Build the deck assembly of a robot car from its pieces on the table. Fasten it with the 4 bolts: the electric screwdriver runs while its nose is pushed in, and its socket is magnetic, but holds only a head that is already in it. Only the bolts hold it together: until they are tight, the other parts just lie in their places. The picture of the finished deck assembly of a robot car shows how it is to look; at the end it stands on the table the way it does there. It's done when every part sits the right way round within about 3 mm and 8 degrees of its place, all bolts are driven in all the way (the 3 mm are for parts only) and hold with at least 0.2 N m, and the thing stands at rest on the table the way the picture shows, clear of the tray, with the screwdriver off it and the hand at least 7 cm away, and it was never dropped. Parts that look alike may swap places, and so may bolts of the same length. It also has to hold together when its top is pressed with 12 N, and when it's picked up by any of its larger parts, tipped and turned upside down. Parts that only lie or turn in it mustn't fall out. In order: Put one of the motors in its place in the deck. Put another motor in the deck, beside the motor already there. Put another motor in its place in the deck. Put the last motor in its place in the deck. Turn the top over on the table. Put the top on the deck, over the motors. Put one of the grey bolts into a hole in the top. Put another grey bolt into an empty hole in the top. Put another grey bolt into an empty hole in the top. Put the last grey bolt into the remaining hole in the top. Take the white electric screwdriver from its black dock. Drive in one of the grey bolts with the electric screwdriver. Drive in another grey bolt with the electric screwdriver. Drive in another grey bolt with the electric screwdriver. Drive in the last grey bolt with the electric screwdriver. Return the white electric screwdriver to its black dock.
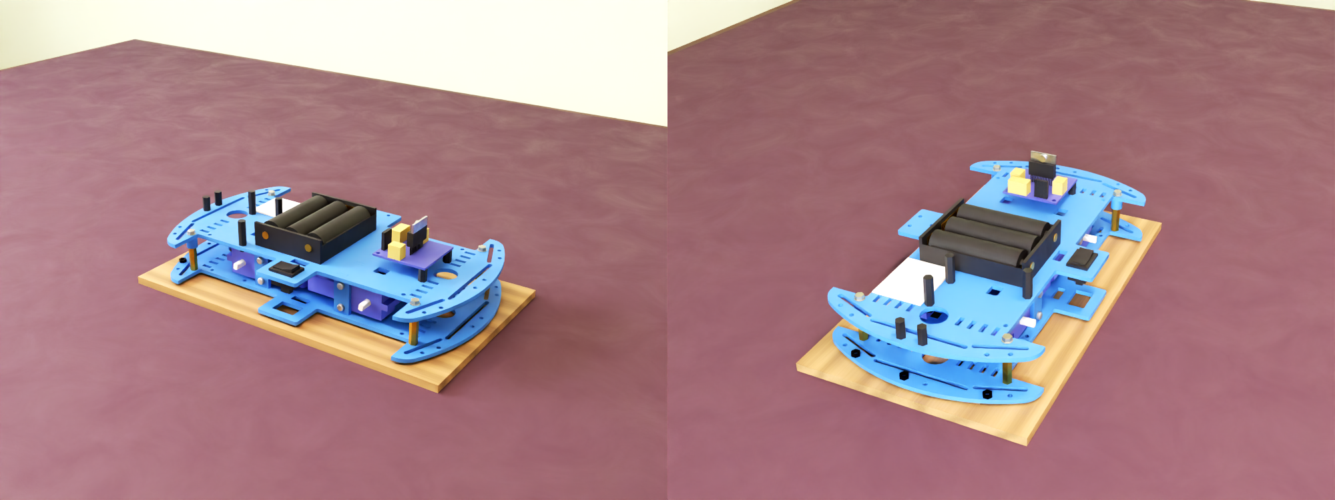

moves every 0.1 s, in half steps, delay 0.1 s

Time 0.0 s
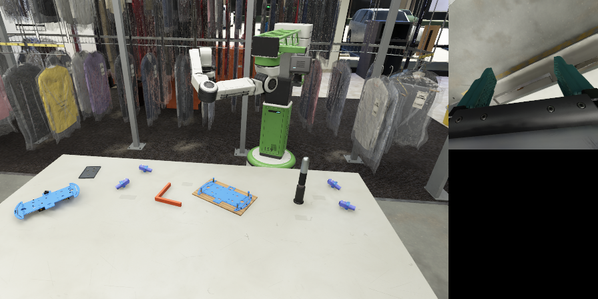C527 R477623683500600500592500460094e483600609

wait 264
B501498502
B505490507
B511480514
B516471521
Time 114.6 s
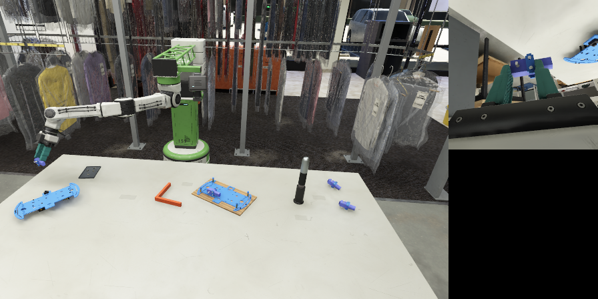C527 R277673553468582452583500444037e376619598

hold
B500504500
B500509500
B500514500
B500519500
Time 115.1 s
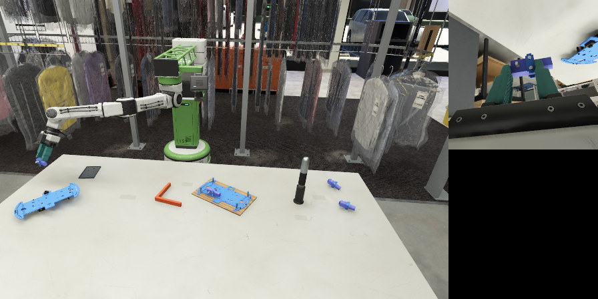C527 R281673552468582452583500444037e380619598

B500524499
B500529499
B500534500
R502498501 B500539500
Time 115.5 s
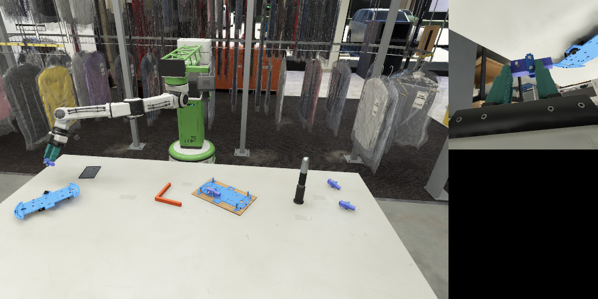C527 R293673551468582452583500444037e392619597

B500544499
B500548499
B500552500
B500555500
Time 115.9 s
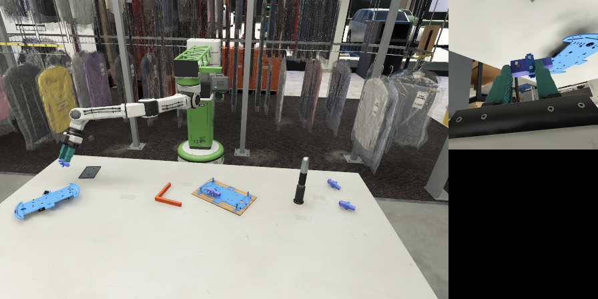C527 R313673550468582452583500444037e413619595

B500558499
B500562499
B501565499
B501567499
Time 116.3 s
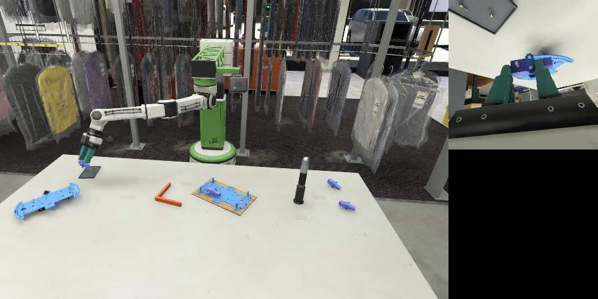C527 R340673548468582452583500444037e439619593

B500568499
B500570499
B500572499
B500573499
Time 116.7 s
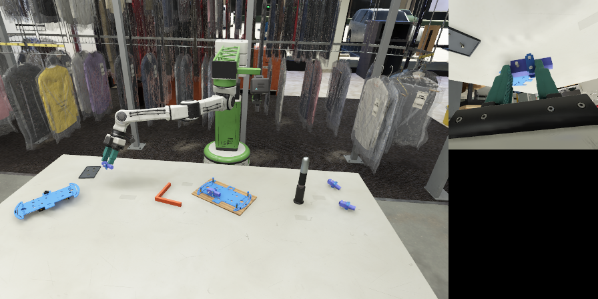C527 R370673546468582452583500444037e469619591

B500573499
B500574499
B500574500
B500572500
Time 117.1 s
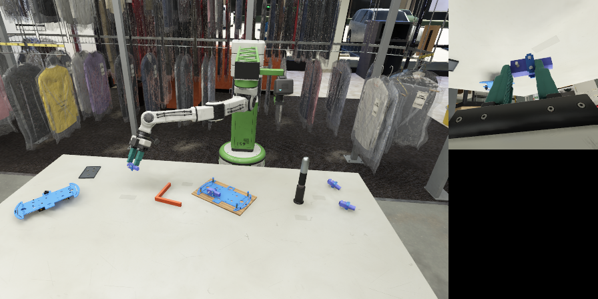C527 R402673543468582452583500444037e502619588

B500571499
B500570499
B500569499
B501567499
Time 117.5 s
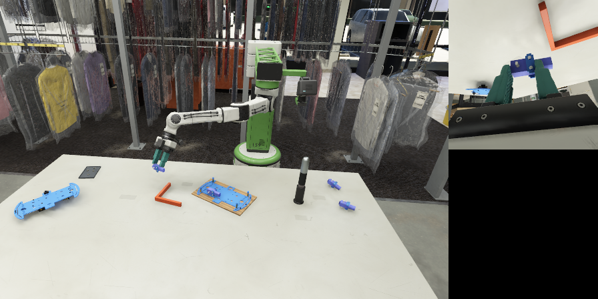C527 R432673541468582453582500443037e532619585

B501564499
B500561499
B500558499
B500554500
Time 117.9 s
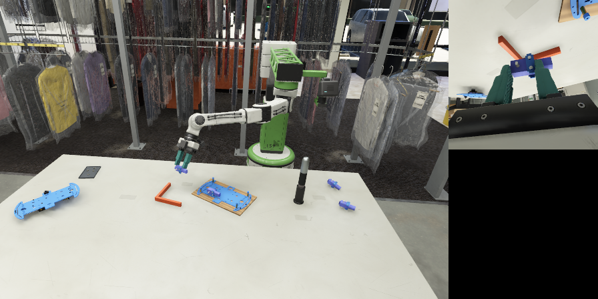C527 R459673539468582453582500443037e559619582

B500551500
B500547499
B500543499
B500538500
